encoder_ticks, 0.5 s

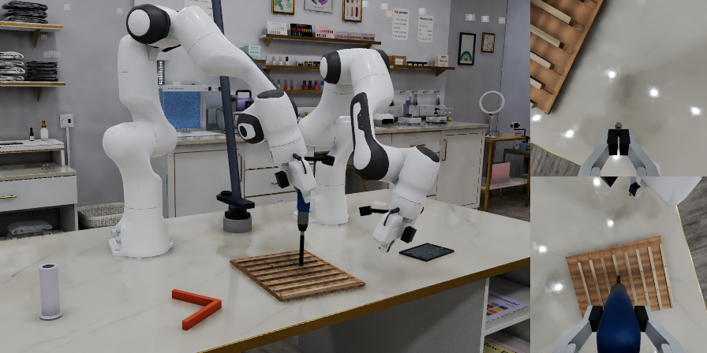R joints 28 -3 7 146 31 24 -63, 466 -73 214, 10 33 -94, 94 -33 -2, 34. L joints 26 32 -6 114 27 48 23, 576 126 69, -26 -20 -94, -40 91 -9, 2. Camera 1574 -923 509, -82 54 -17, 55 84 1
2363,2018,2133,3706,2403,2318,1334,34,2349,2413,1981,3344,2356,2592,2310,2

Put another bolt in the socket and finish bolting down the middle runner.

2364,2021,2134,3709,2406,2310,1330,0,2355,2563,2038,3088,2457,2781,2468,3
